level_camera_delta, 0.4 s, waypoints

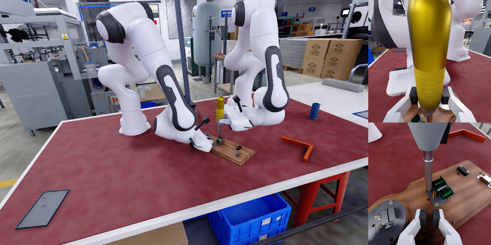R 94 482 773, 85 47 24, 27 0 -96, 9. L 150 376 789, -100 -1 -2, -2 0 100, 33. Camera 519, -2 44 90, 100 6 0

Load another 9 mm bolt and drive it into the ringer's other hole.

R500500500500500499501 L500502500500499500467
